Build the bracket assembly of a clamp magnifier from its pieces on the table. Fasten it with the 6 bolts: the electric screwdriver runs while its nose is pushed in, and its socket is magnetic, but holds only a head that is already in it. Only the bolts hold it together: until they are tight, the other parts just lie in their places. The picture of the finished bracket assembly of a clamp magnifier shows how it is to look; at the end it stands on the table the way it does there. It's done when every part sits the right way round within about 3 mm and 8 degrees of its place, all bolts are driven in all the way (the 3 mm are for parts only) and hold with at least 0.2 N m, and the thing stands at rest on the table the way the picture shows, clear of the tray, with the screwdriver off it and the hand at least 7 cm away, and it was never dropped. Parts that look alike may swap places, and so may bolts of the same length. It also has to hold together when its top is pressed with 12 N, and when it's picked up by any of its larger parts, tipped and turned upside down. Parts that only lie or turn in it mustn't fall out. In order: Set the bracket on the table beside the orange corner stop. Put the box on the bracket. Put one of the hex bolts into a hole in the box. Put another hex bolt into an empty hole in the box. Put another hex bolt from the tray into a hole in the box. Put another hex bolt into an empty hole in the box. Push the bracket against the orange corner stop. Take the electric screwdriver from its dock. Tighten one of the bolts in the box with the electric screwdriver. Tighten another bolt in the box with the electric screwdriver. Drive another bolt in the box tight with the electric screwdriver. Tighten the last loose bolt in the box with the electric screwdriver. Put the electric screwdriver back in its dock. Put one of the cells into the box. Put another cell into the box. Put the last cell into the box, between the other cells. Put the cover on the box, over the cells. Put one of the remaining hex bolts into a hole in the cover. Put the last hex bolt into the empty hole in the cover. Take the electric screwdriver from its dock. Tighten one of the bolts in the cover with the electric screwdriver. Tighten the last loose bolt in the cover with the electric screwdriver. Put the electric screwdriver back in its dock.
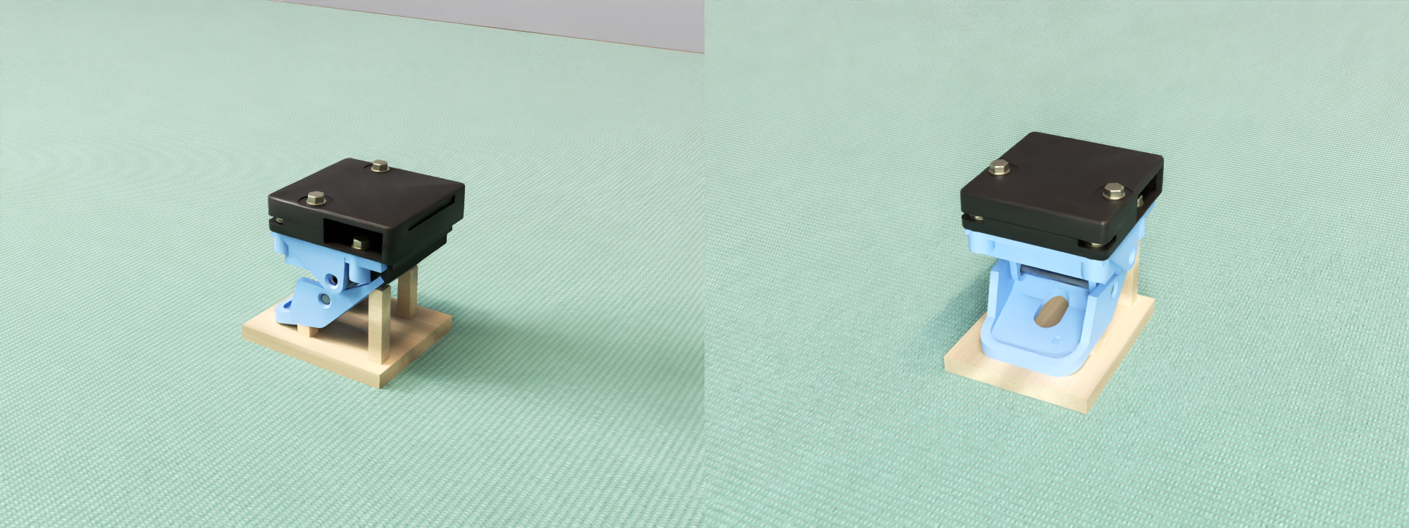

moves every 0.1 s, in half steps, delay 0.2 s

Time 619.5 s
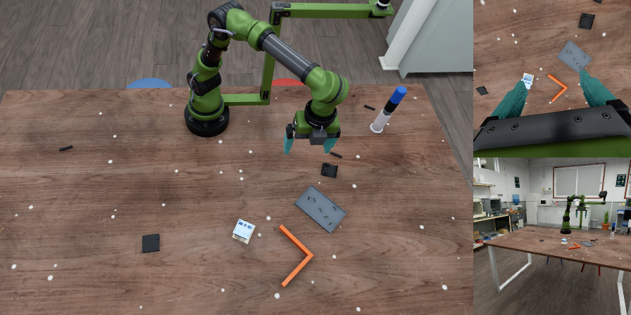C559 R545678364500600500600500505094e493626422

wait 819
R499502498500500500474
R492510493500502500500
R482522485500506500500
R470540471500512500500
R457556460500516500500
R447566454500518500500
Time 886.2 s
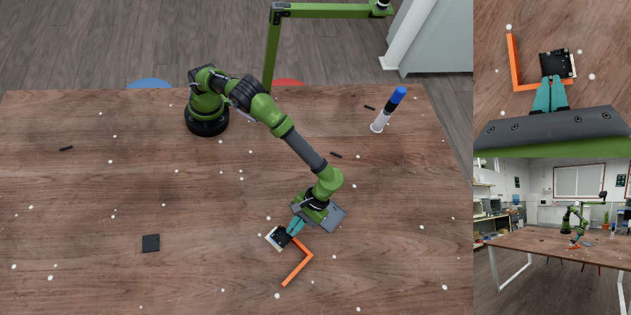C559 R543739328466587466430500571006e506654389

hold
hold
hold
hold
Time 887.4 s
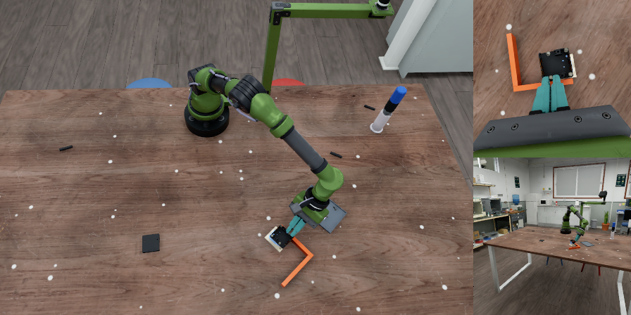C559 R543739328466587466430500571006e506654389

hold
hold
hold
hold
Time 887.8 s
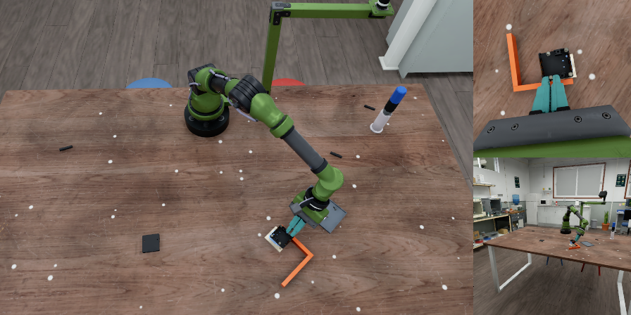C559 R543739328466587466430500571006e506654389

hold
hold
hold
hold
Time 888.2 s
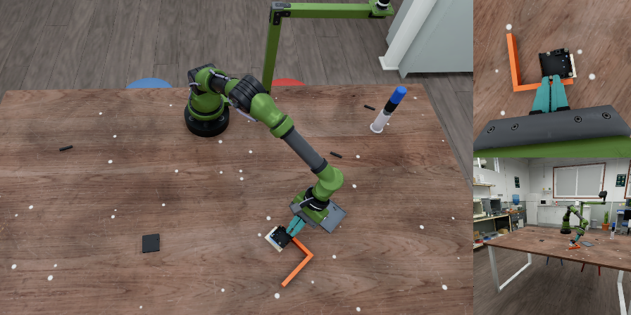C559 R543739328466587466430500571006e506654389

hold
hold
hold
hold
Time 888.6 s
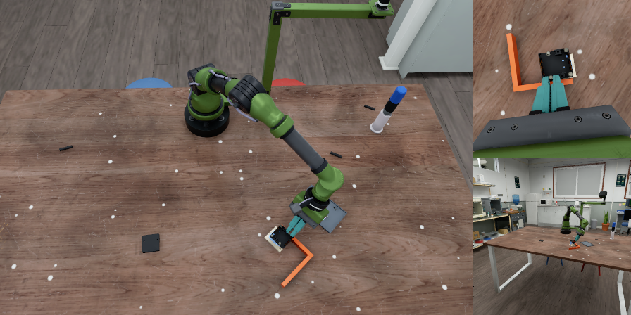C559 R543739328466587466430500571006e506654389

hold
hold
hold
hold
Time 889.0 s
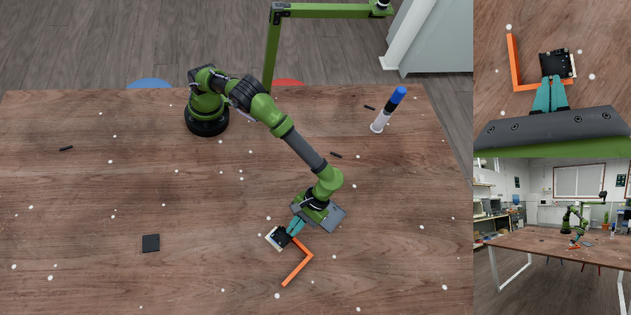C559 R543739328466587466430500571006e506654389

hold
hold
hold
hold
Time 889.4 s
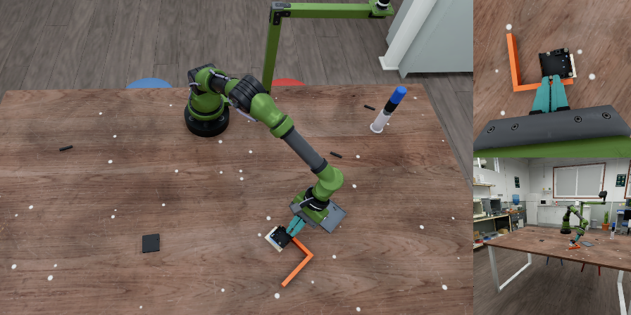C559 R543739328466587466430500571006e506654389

hold
hold
hold
hold
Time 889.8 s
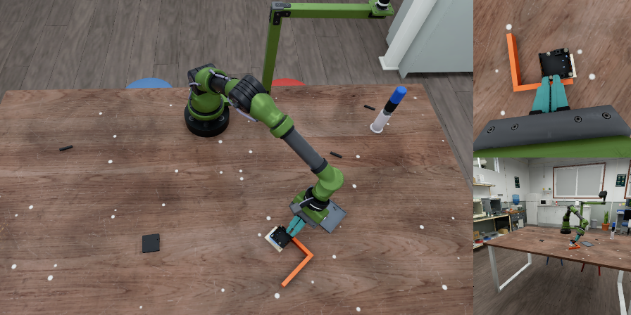C559 R543739328466587466430500571006e506654389

hold
hold
hold
hold
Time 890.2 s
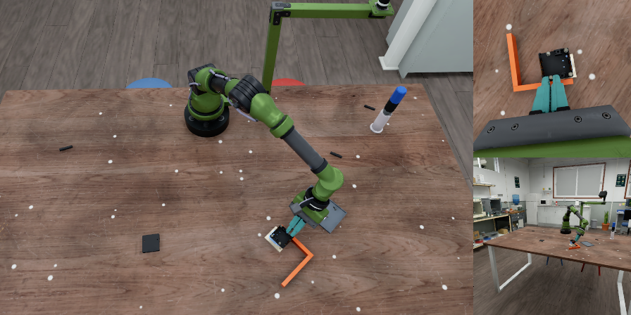C559 R543739328466587466430500571006e506654389

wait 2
R500500500500500500515
R500500500500500500504
hold
R500496500
R500490500
R499478498500500500495
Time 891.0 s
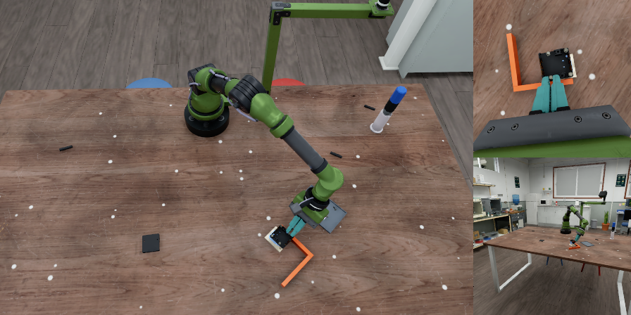C559 R543739328466587466430500571008e506654389

R501462497
R501444493496496500504
R498430485487492501500
R501424472474482498500e476458527
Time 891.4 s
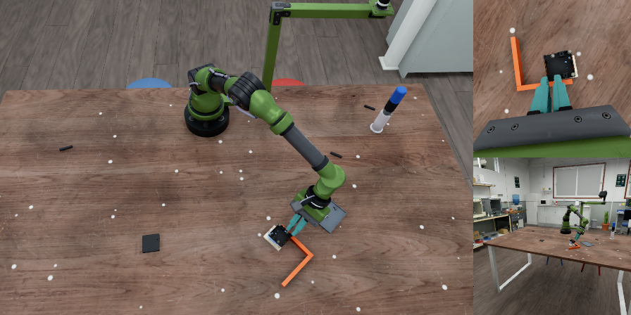C559 R543734328466587466430500571010e506652390

R505426460462470498500
R508434452452458497500
R512446452450450496500
R519458460457442497500
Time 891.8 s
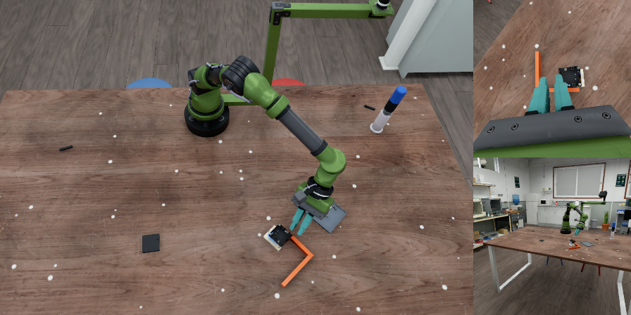C559 R543718322472580446421513559014e501643396

R524468473465436499500
R525478488477434499500
R523486501489432504500e450480509
R517492514499434510500
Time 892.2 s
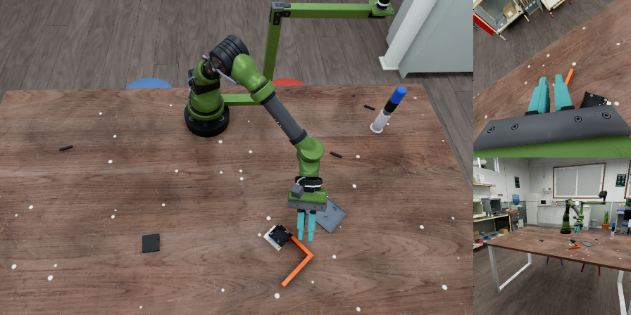C559 R547708313504557418405528515014e494635403

R507496521505440513500
R504500519509458511500
R500504512508478510500
R500506509507486508500e541494528
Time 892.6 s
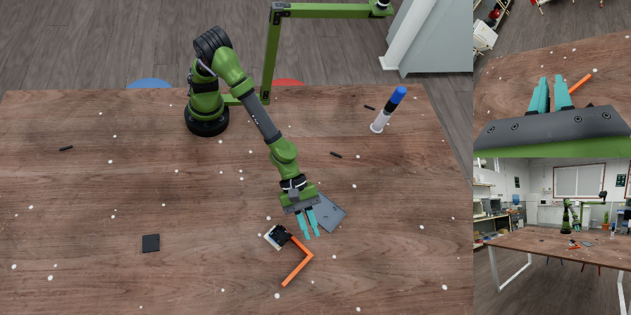C559 R550706316539556427408522468014e484631405

R499502507506488506500
R498496505505488504500
R495498507506490506500e527498519
R495502507507490508500
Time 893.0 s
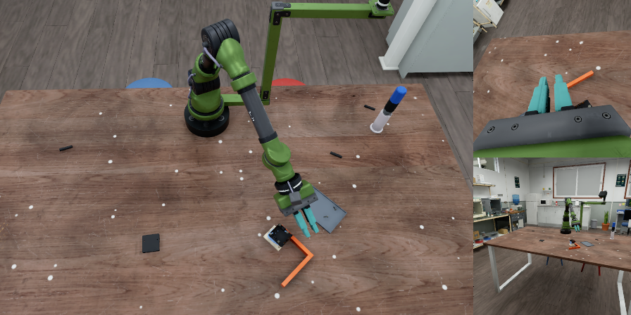C559 R550707318545562436412519457014e490630411

R497504511508486510500
R482512521517476518500
R467520535529468532500
R448532543538468543500
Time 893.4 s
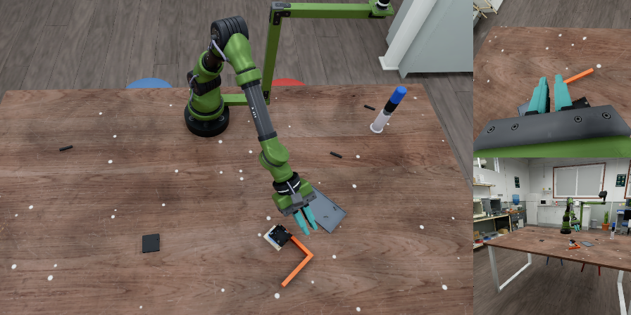C559 R549707320547568443415516449014e495629414

R434544546542472550500
R428556543541478553500
R429566537537486550500
R442578532531492540500
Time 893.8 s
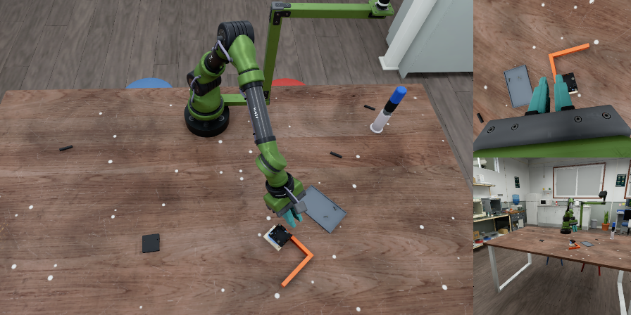C559 R539714328533591474425508434014e499632412

R458580523524496530500
R473560513513498520500
R488538507506498510500
R497518502
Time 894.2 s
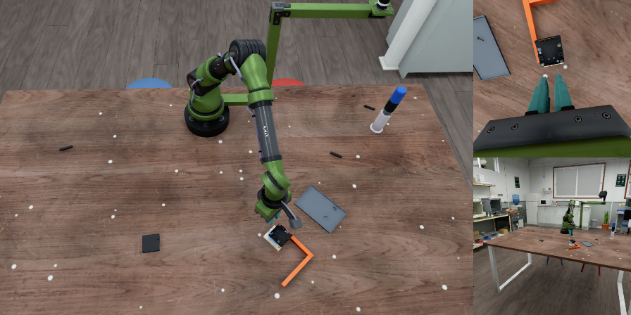C559 R526729335504600498429501430014e506639405

R500506500
hold
hold
hold
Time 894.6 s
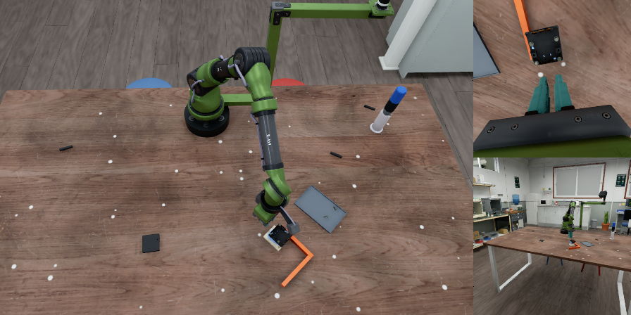C559 R524734336500600500429500429014e508641403

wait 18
R500504500
R500512500
R499530503
R498548505500498500500
R499556503
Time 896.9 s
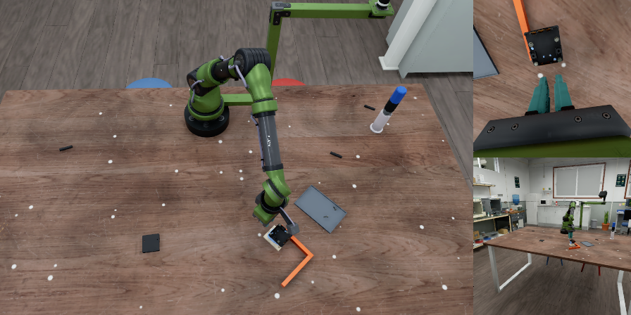C559 R524736336500600500429500429014e508642403

R498554501
R500544500
R502532499
R504518495
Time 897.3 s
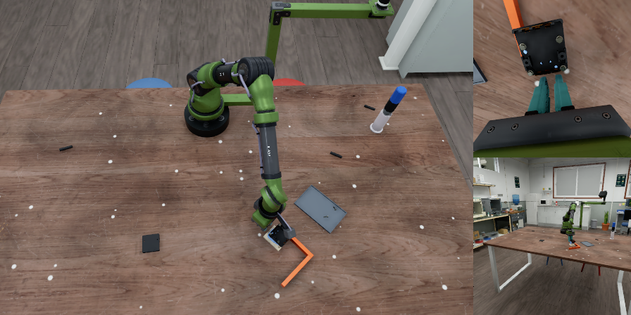C559 R524748337500600500430500429014e511646400

R505510493
R510504490
R514502488
R516500484
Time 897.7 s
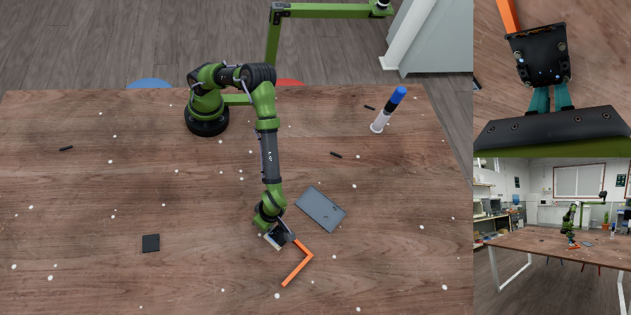C559 R525751335500600500430500429014e512649397

R518500483500502500500
R519500480
R519500480
R519498480500502500500
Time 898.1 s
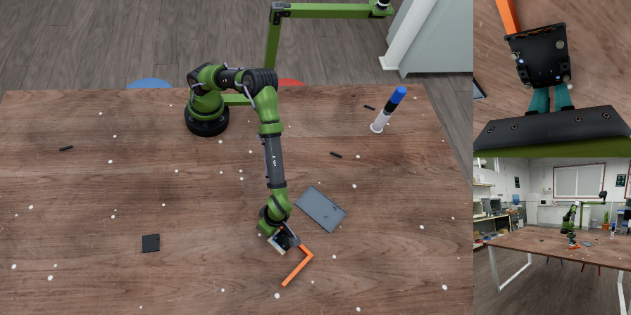C559 R529752332500600500429500429014e514652396

R520500482
R519500480
R519500480499502498500
R518500483
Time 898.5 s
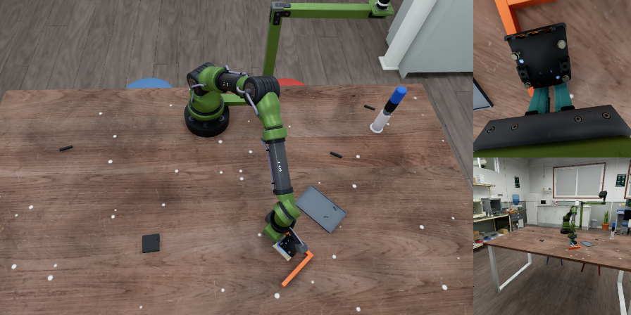C559 R533752328499600500429500430014e515656393

R515500485
R511500487
R510500490
R506500494
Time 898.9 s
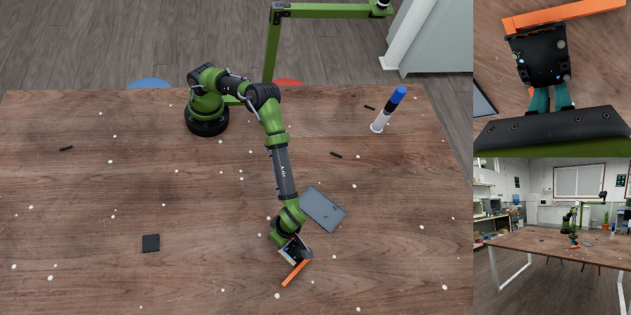C559 R536751324500600500428500431014e516659391

R503500496
hold
R501502497
hold
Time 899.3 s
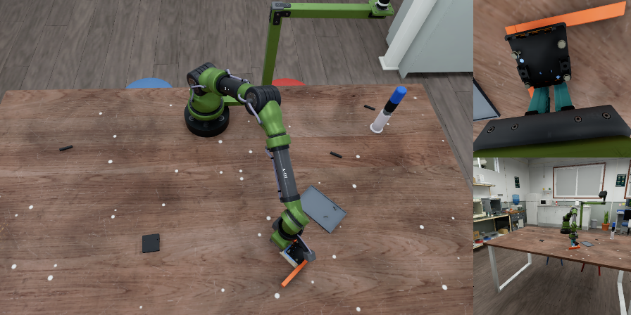C559 R537751323500600500428500431014e516661390

hold
R500500500
hold
hold
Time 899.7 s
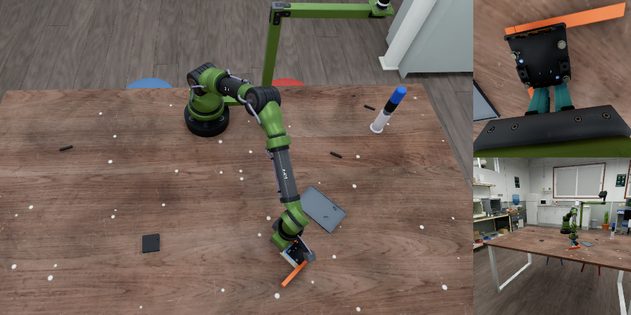C559 R538752323500600500428500431014e516661390

hold
hold
hold
hold
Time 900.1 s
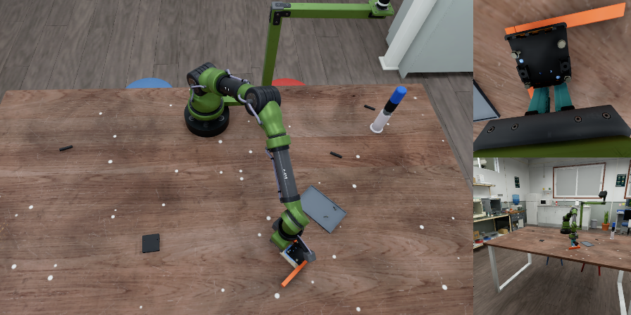C559 R538752323500600500428500431014e516661390

hold
hold
hold
hold
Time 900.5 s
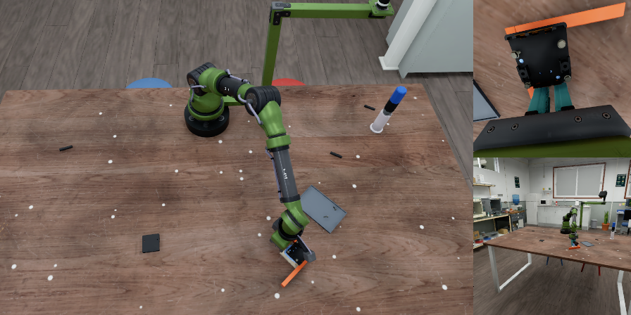C559 R538752323500600500428500431014e516661390

hold
hold
hold
hold
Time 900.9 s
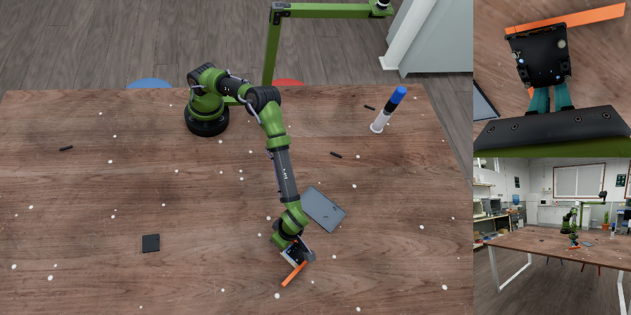C559 R538752323500600500428500431014e516661390

hold
hold
hold
hold
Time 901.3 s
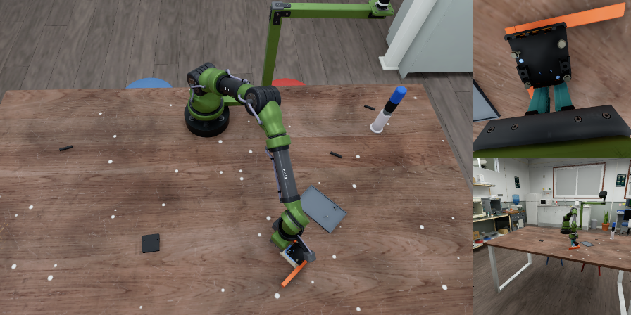C559 R538752323500600500428500431014e516661390

hold
hold
hold
hold
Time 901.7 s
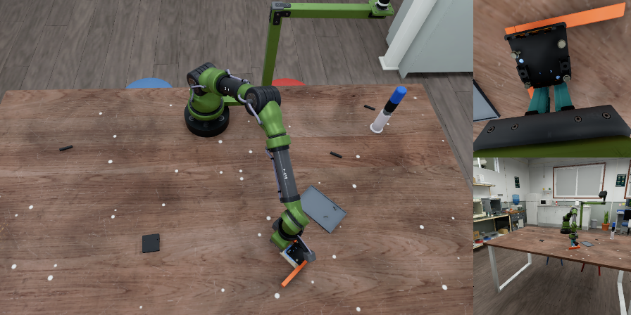C559 R538752323500600500428500431014e516661390

hold
hold
hold
hold
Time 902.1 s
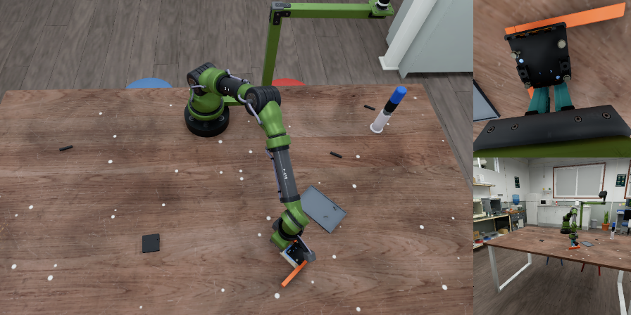C559 R538752323500600500428500431014e516661390

hold
hold
hold
hold
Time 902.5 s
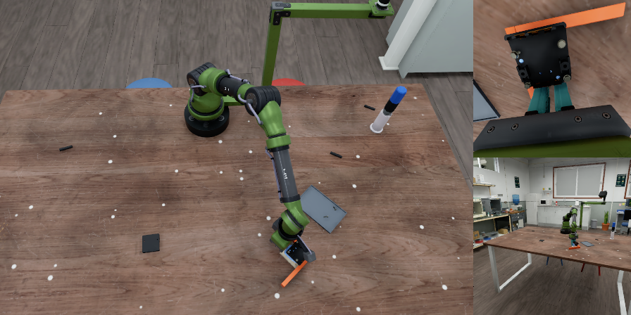C559 R538752323500600500428500431014e516661390

hold
hold
hold
hold
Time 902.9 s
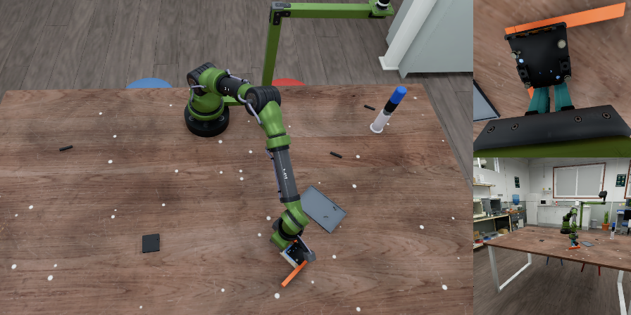C559 R538752323500600500428500431014e516661390

hold
hold
hold
hold
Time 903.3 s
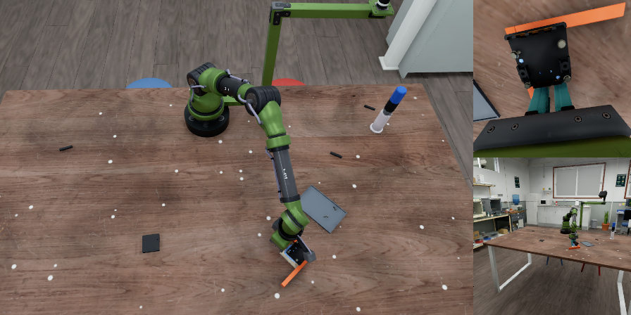C559 R538752323500600500428500431014e516661390

hold
hold
hold
hold
